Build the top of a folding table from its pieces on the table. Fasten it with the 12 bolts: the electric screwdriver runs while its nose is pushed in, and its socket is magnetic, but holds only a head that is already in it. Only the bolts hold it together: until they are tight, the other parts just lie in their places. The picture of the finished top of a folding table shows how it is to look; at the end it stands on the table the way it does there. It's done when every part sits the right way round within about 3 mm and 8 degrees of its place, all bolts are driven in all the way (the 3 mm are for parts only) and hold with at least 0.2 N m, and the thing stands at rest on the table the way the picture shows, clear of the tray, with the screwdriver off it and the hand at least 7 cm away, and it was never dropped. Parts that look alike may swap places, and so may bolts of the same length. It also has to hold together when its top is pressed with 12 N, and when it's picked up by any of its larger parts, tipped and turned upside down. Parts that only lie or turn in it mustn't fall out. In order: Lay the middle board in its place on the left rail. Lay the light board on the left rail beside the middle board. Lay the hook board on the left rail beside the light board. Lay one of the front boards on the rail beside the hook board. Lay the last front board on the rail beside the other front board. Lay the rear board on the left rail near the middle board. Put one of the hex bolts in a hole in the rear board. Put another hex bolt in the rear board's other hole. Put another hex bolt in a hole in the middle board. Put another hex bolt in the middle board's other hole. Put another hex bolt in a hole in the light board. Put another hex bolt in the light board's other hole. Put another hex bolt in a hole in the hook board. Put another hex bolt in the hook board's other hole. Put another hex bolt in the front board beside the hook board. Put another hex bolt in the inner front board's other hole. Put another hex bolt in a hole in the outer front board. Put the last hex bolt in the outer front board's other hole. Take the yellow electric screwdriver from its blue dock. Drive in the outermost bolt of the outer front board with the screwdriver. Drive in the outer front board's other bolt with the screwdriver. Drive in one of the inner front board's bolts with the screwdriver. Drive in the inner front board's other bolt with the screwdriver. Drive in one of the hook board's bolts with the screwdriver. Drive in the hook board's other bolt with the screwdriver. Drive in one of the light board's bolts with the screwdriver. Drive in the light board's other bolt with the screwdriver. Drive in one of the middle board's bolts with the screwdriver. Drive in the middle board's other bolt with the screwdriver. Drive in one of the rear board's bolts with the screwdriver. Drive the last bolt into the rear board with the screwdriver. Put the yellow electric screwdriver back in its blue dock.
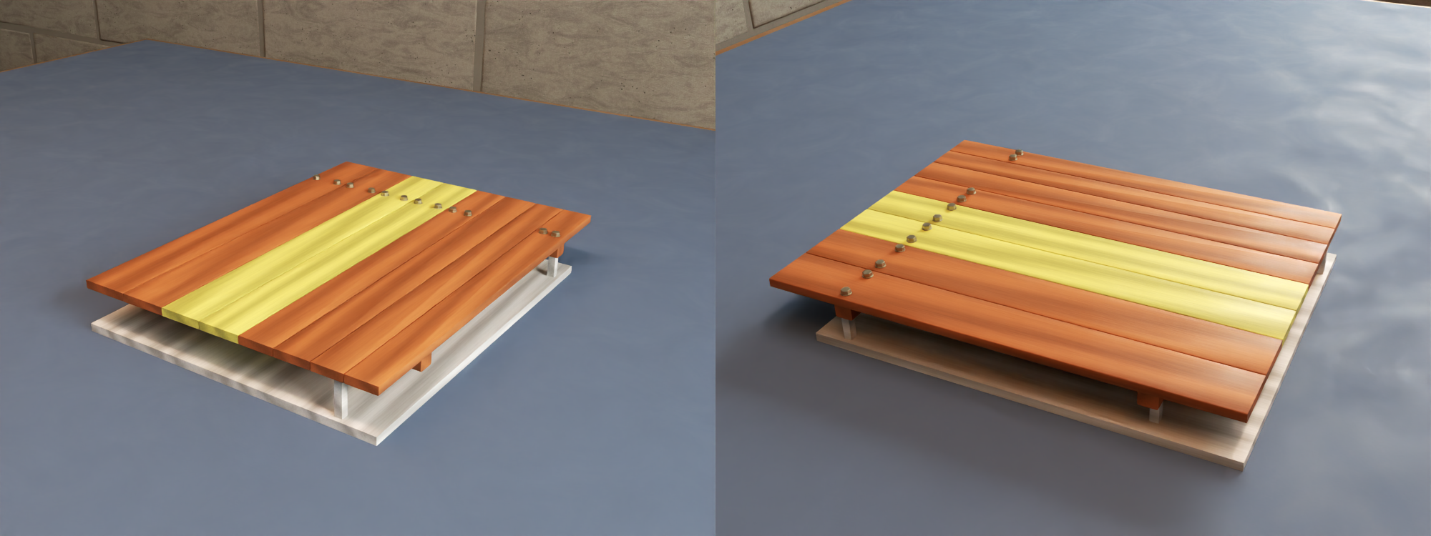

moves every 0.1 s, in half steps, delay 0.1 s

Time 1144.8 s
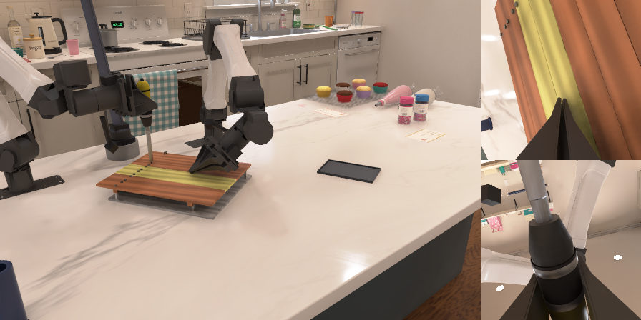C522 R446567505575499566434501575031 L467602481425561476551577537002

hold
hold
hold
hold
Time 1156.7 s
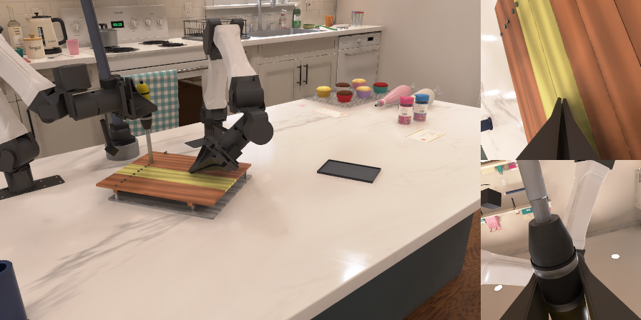C522 R446568505575497566434501575031 L467602481425561476551577537002

R510422499490500469500
R511416501490502467500
R507430499491502471500
R506448500
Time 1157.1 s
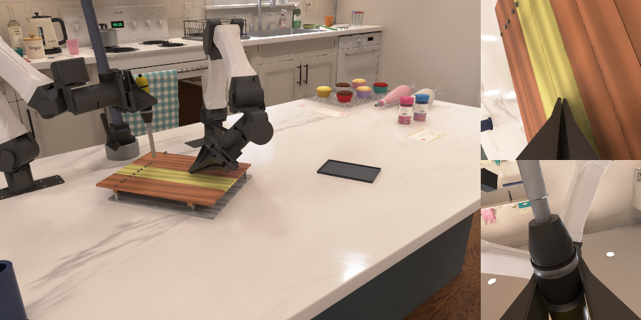C522 R446561505575493566434508575031 L467602481425561476551577537002

R505460503495500485500
R508464506498502489500
R510466512498502489500
R513468521497502490500
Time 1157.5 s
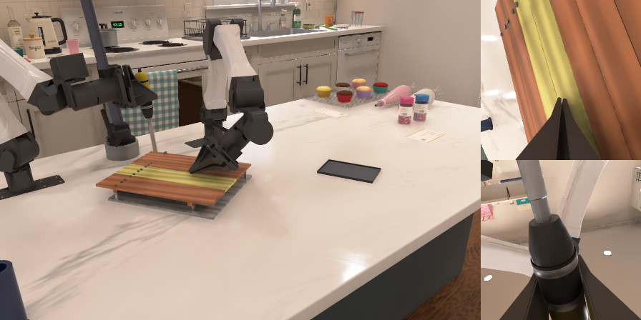C522 R447561506575494566434508575031 L467602481425561476551577537002

R519472528498502491500
R524476534499502490500
R525474539499502490500
R524470540499502490500
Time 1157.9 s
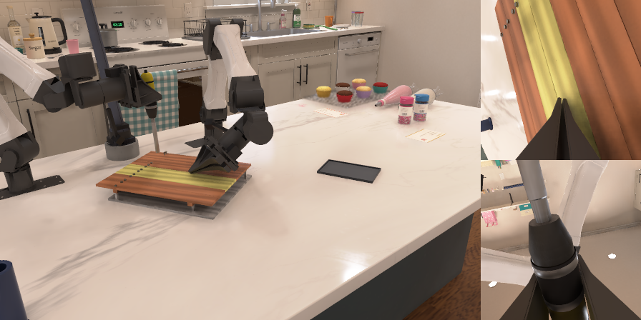C522 R449563511575497566434505575031 L467602481425561476551577537002

R523464539
R519464531498500486500
R515462521500500484500
R513460512
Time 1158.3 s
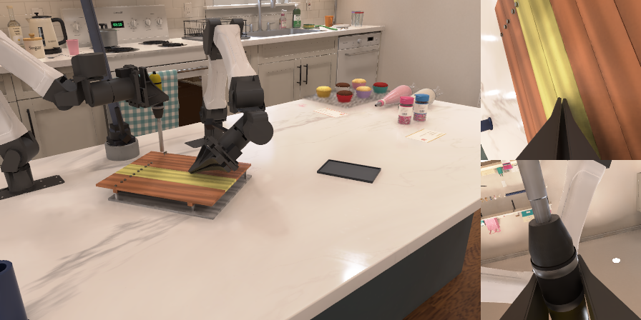C522 R451565519575500566434502575031 L467602481425561476551577537002

hold
hold
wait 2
R508454501500502482500
hold
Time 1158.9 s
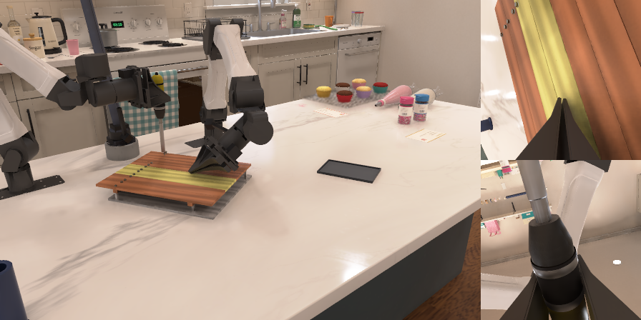C522 R452566520575501566434502575031 L467602481425561476551577537002

hold
R508452501
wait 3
R508456501501500483500
R508464501
R508470503501500486500
R505474503
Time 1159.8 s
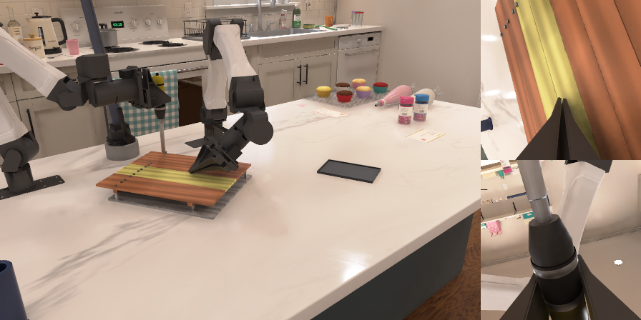C522 R452567520575501566434501575031 L467602481425561476551577537002

R504476502
R503478500502500487500
R502480499
R504482499
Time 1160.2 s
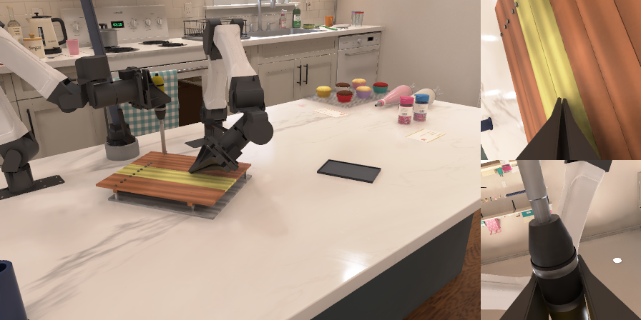C522 R452567520576500566434502576031 L467602481425561476551577537002

R506482498501500492500
R506480500
R504478505
R498476504
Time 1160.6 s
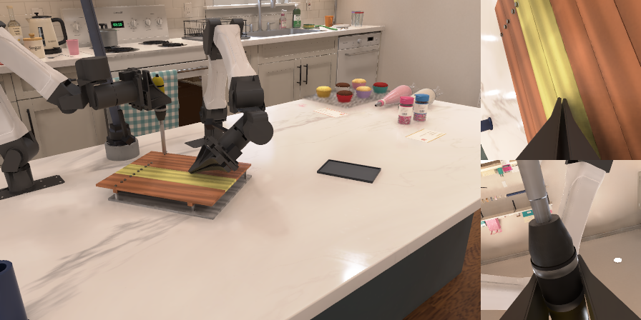C522 R452567520576500566435501576031 L467602481425561476551577537002

R495476504
R494476500
R497478497
R503478497
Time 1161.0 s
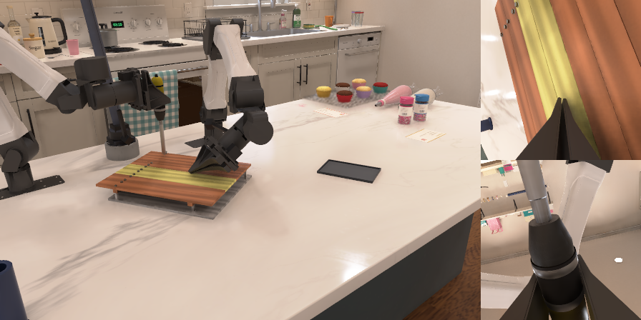C522 R452567520576500565435502576031 L467602481425561476551577537002

R507478499
R510478502
R508478503
R504476505
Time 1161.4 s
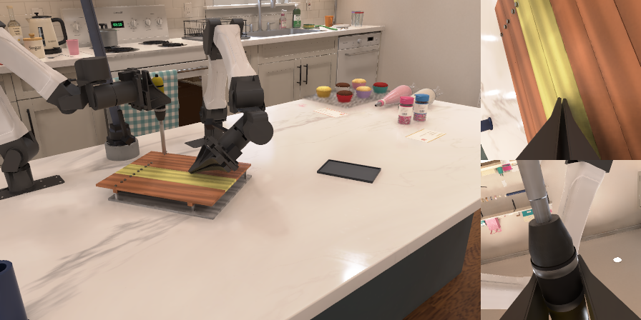C522 R452567520576499565435502576031 L467602481425561476551577537002

R500476503
R499476498
R497476497
hold
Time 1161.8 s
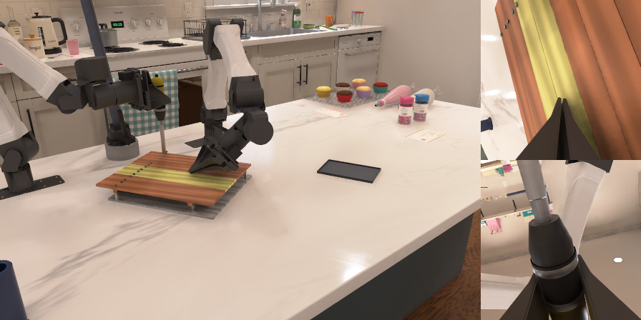C522 R452567520576500565435502576031 L467602481425561476551577537002

hold
hold
hold
hold
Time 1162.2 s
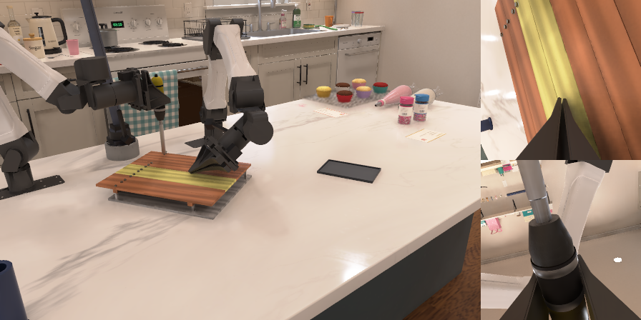C522 R452567520576500565435502576031 L467602481425561476551577537002

hold
hold
hold
R500478500
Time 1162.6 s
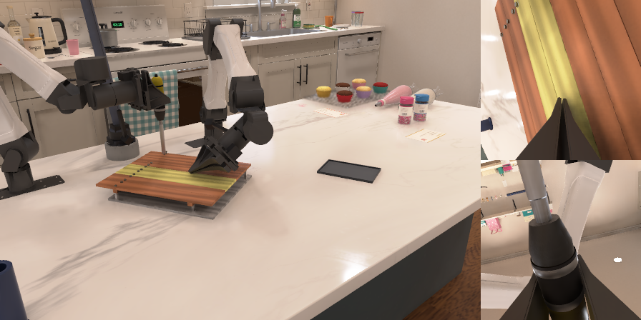C522 R452567520576500565435502576031 L467602481425561476551577537002

R500484500500500494500
R500494500500500497500
R500508497500500503500
R497524503501500510500
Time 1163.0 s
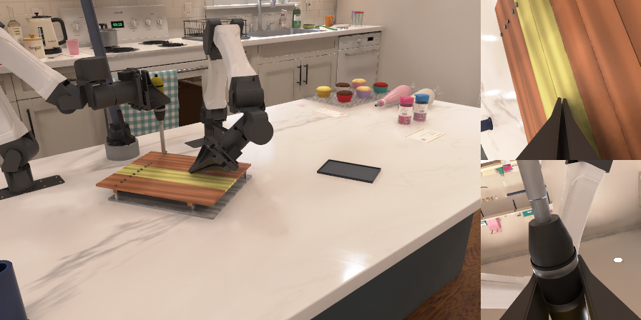C522 R452568520576500565435502576031 L467602481425561476551577537002

R493544504502500517500
R489566502501500526500
R483580502500500531500
R477590501500500534500
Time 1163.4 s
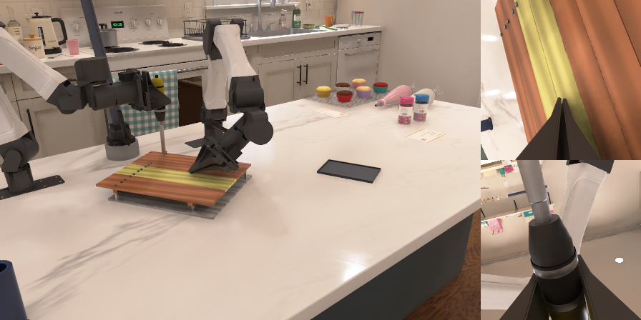C522 R452568520576501565435501576031 L467602481425561476551577537002

R476596500503500537500
R476596500501500538500
R477596504
hold
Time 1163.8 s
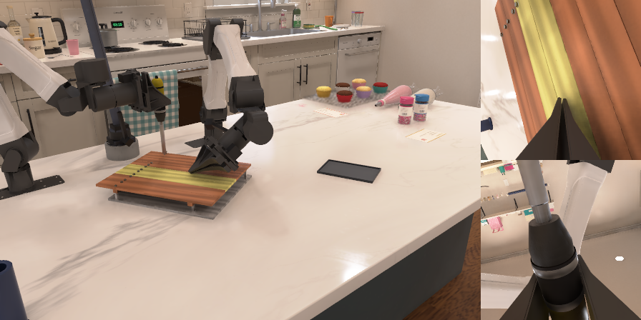C522 R452569520576500565435501576031 L467602481425561476551577537002

hold
R476596502
R476596502
hold
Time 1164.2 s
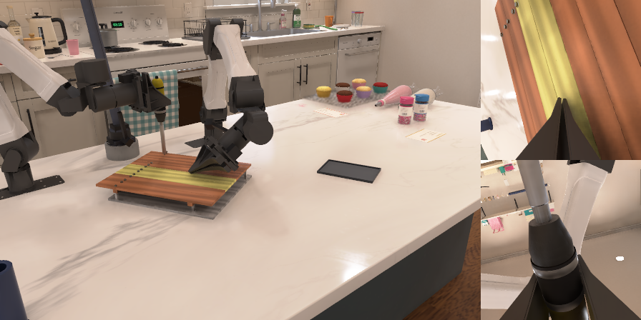C522 R452569520576500565435501576031 L467602481425561476551577537002

R477596504
hold
R476598502
hold
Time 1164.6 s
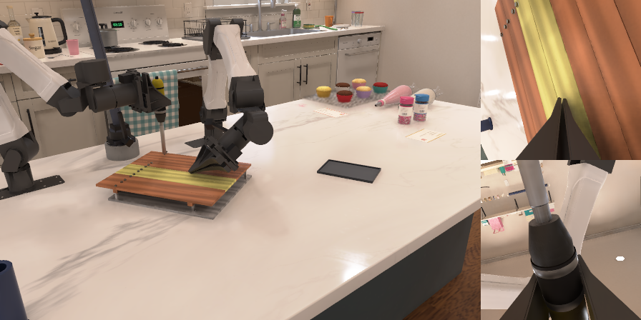C522 R452569520576500565435501576031 L467602481425561476551577537002

hold
hold
R477598504
hold
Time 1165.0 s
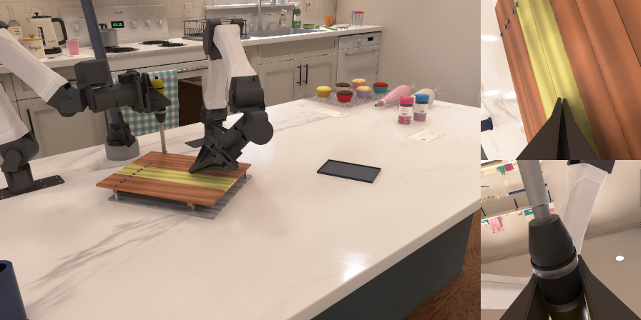C522 R452569520576500565435501576031 L467602481425561476551577537002

hold
R477598504
hold
R477598504
